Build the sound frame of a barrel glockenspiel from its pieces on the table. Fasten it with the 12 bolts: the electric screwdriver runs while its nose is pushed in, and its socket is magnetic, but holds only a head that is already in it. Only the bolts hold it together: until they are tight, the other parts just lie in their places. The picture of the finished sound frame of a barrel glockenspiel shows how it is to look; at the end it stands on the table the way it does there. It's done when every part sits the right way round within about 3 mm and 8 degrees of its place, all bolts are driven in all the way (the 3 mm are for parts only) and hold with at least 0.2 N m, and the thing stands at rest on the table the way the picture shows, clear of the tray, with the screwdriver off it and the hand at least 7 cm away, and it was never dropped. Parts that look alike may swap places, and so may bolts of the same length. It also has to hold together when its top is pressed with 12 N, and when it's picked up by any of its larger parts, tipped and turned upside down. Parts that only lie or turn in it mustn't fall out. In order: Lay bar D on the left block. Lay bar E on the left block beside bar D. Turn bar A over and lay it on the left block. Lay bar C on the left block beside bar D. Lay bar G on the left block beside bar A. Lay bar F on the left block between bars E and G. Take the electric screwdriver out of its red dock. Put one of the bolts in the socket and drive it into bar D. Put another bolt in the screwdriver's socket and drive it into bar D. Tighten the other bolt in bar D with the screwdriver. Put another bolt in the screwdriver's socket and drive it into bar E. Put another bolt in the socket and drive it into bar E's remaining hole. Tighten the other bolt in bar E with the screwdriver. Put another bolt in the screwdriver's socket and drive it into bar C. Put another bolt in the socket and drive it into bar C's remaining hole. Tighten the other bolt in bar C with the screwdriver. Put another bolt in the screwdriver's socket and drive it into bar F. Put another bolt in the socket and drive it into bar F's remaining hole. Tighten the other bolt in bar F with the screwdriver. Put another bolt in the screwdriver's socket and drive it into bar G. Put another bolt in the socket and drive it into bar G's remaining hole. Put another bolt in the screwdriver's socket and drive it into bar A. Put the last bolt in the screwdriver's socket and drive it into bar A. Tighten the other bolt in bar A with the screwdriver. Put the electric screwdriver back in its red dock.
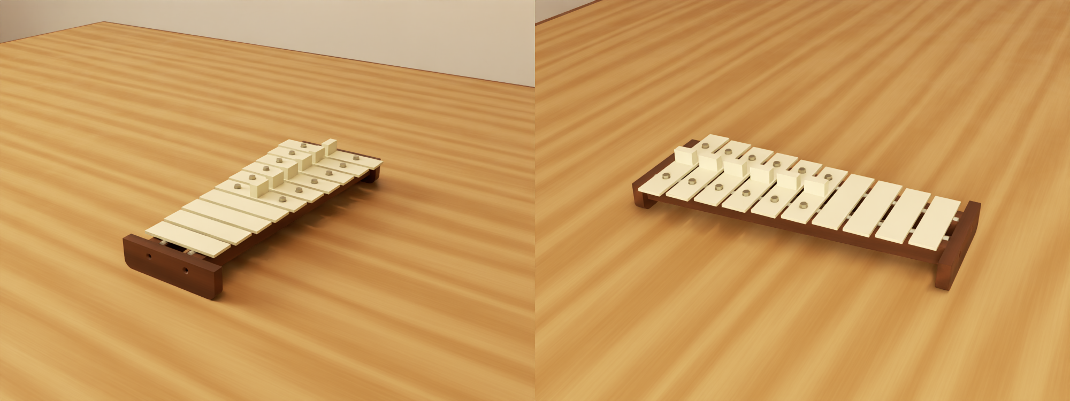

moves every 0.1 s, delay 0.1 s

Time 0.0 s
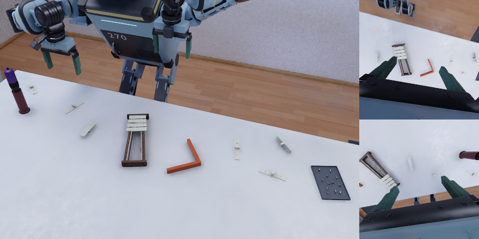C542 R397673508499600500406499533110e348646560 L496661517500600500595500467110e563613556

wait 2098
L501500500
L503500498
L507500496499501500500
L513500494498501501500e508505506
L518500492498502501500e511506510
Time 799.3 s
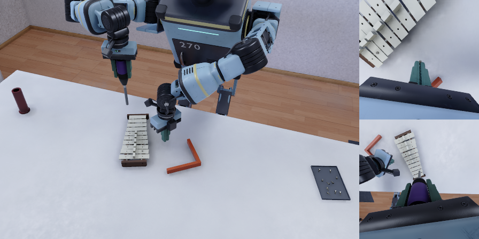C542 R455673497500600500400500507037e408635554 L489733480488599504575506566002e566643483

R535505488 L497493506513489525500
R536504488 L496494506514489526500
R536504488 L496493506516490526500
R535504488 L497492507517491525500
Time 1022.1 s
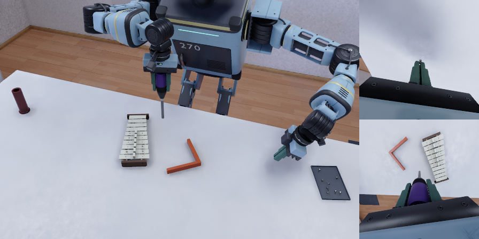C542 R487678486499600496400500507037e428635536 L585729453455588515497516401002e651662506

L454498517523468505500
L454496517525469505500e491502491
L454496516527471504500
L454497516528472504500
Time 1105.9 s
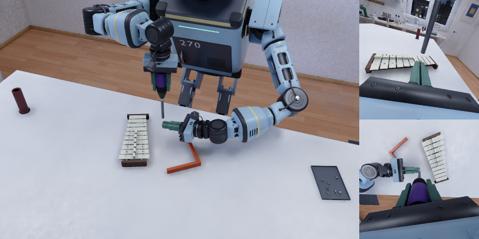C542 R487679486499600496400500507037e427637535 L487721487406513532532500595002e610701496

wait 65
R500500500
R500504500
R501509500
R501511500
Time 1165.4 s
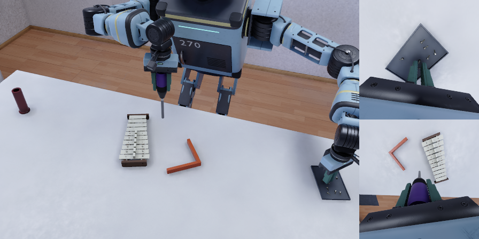C542 R487678486499600495400499507037e428637535 L634739432499600500411500454010e649662504

L501507498
L500506500
hold
hold
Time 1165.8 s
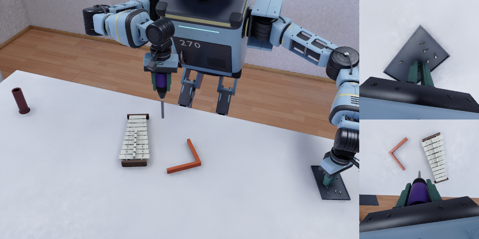C542 R487678486499600495400499507037e428637535 L635742432499600500411500454010e648663504

L500500500499500500490
hold
hold
hold
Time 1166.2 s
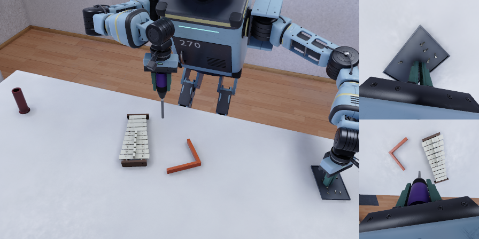C542 R487678486499600495400499507037e428637535 L635742432499600499411499454006e649663504

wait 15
L502499500
L505497499
L507497497
L507500497
L505503498
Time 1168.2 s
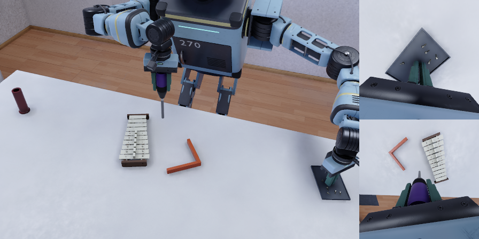C542 R487678486499600495400499507037e428637535 L637741431499600500411499454006e649663504

hold
L500500500500500500515
L500500500500500500508
L500500500
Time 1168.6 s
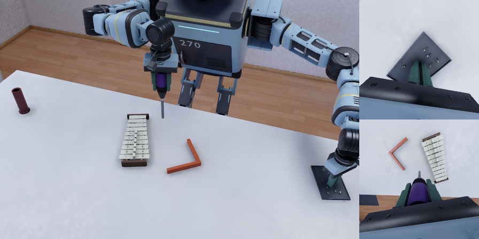C542 R487678486499600495400499507037e428637535 L638741431499600500411499454018e648663504

hold
L500498501
L500494501
L499492502500502500500
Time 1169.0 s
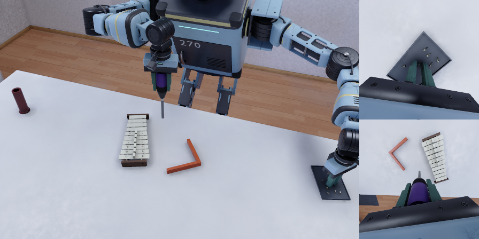C542 R487678486499600495400499507037e428637535 L638741431499600500411499454014e649663504

L497494505500504500500
L497497507500504500500
hold
hold
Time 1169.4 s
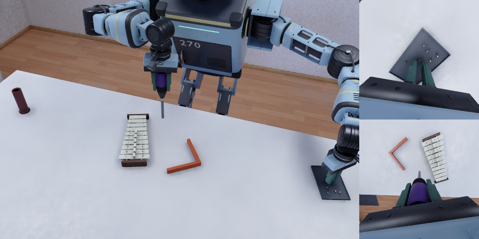C542 R487678486499600495400499507037e428637535 L637739433499600499409499458014e651662506

hold
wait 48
L500501500500500500494
L501503500500501500500
L501506500500502500500
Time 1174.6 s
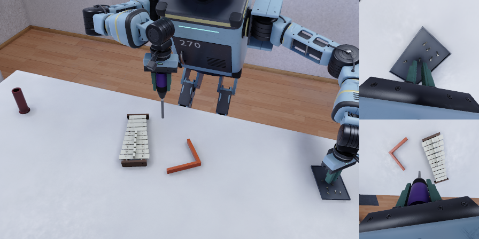C542 R487678486499600495400499507037e428637535 L637739433499600500409499459006e650662506

L500507500500502500500
L500506500
L500503500
hold
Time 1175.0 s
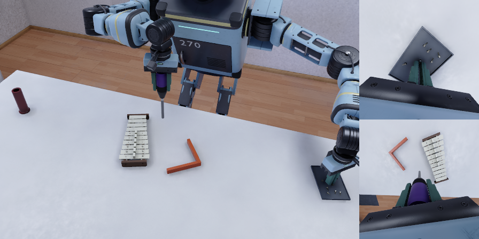C542 R487678486499600495400499507037e428637535 L637742433499600500408499461006e650663505

L500501500500500500494
hold
hold
hold
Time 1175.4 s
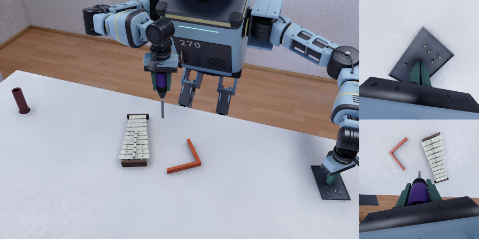C542 R487678486499600495400499507037e428637535 L637742433500600500408499460001e650663505

hold
hold
hold
hold
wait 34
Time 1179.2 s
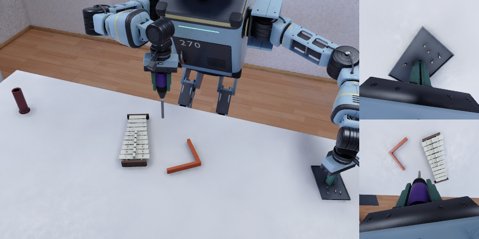C542 R487678486499600495400499507037e428637535 L637742433500600500408499461002e650663505

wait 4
L499498500
L499493500
L499486500500499500500
L496478502501496501500
L486478506502489503500
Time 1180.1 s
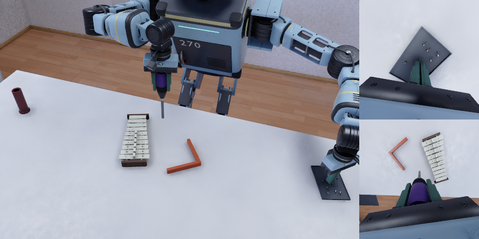C542 R487678486499600495400499507037e428637535 L636737433499600500409499459002e651661506

L470485512504478507500
L458492516506469510500e502496502
L453496518509465511500
L450497519511463511500
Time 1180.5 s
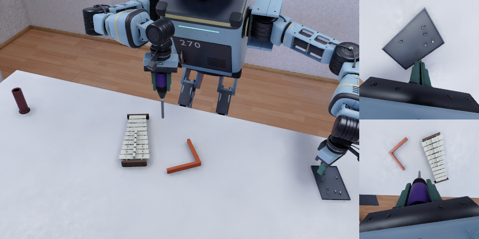C542 R487678486499600495400499507037e428636535 L622731438487599504430494429002e652660507

L449498520513463511500
L450497519514464510500
L450497519516464509500e497500496
L449497519518465508500
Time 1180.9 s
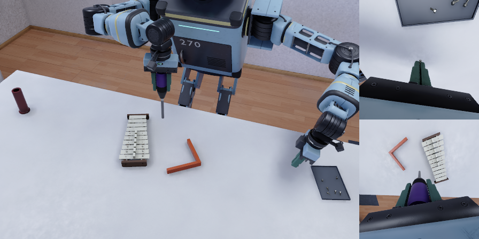C542 R487678486499600495400499507037e428637535 L600730446468594511479504402002e652661507

L449497519520465508500
L450497519522466508500
L451497519523467507500
L451497518524469506500e491502492
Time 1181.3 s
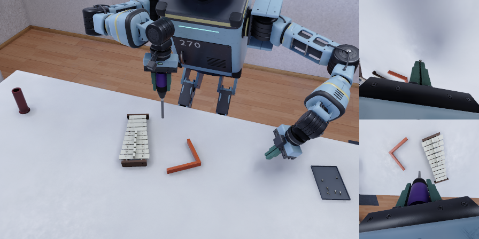C542 R487678486499600495400499507037e428637535 L577729454450585517528535410002e649663504

L451496518526470505500
L451496518528471505500
L451497519529472504500
L452496519530473504500e486506489
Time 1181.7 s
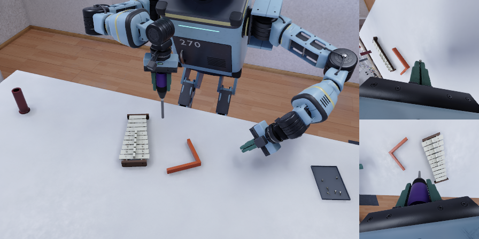C542 R487679486499600495400499507037e428637535 L556727462435572523556567451002e644665500

L452495519532475504500
L452495519533477503500
L451496519534478502500
L452497519534480502500
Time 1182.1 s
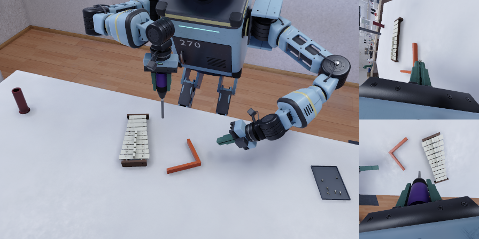C542 R487678486499600495400499507037e428637535 L534725470422556528560579511002e636669495

L452496519535481502500e479524493
L452495519537483501500e478534497
L452495518537485501500e475539501
L454495516536487501500e473539503
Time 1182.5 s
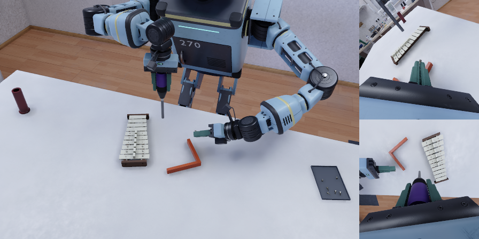C542 R487678486499600495400499507037e428637535 L512724478413537531548559565002e626682493

L455496516536489501500e471539505
L459497515533491501500e472537508
L466496512528494501500e475530509
L475497509521496500500e480523508
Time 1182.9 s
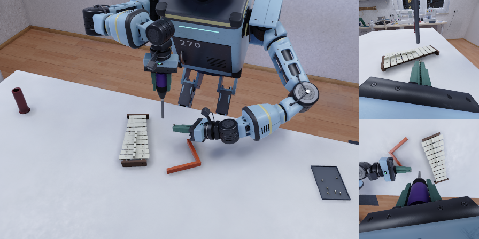C542 R487678486499600495400499507037e428637535 L493722485407519532535517592002e613698495

L484498506514498500500
L491499504508499500500
hold
hold
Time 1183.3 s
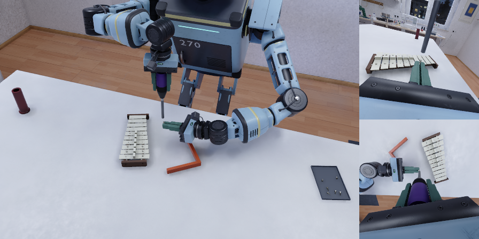C542 R487678486499600495400499507037e428637535 L487721487406512533533499594002e609702496

hold
hold
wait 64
R500501500
R501505500
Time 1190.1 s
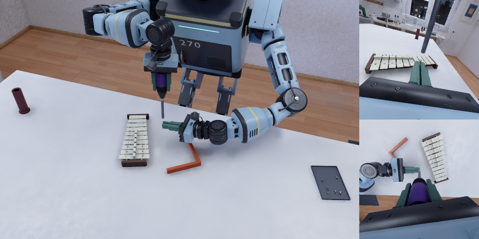C542 R487679486499600495400499507037e428637535 L487721487406512533533500594002e609702496

R501509500
R501510500
R500509500
R500507500 L500499500
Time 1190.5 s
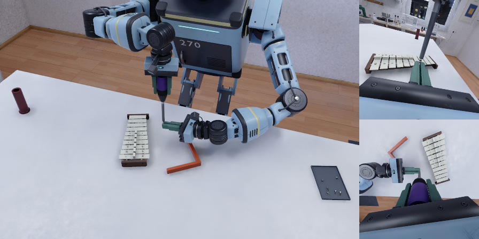C542 R488683486499600495400499507037e427639535 L487721487406512533533500594002e609702496

R500505500
R500505500
R500506500
R500507500
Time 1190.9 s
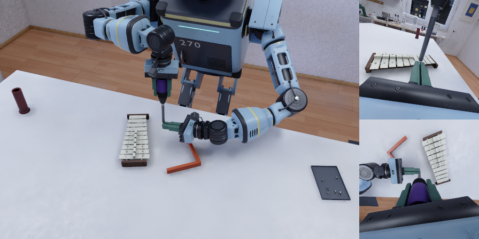C542 R488685486499600496400499507037e427640535 L487722487406513533533499594002e609701496

R500507500
hold
R500502500
R500498500
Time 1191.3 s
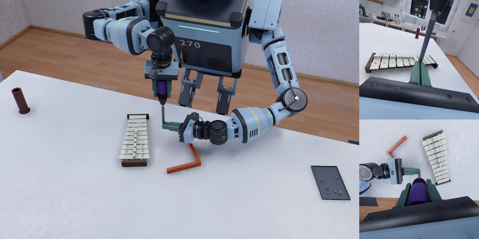C542 R487685486499600496400499507037e427641534 L487721487406513533533500594002e609701496

R500496500
hold
hold
hold
hold
